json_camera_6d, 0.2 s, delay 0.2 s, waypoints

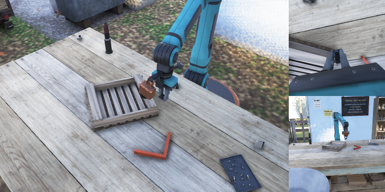R 90 -1 1160, 2 74 68, 74 44 -50, 19. Base. Camera 889, -1 -73 -68
{"arm": {"position": [0.090, -0.001, 1.160], "rotation": [0.668, -0.514, 0.538, 0.744, 0.440, -0.503], "gripper": 0.019}, "base": [0.000, 0.000, 0.000]}

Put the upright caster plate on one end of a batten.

{"arm": {"position": [0.046, -0.016, 1.163], "rotation": [0.847, -0.367, 0.383, 0.531, 0.569, -0.628], "gripper": 0.011}, "base": [0.000, 0.000, 0.000]}
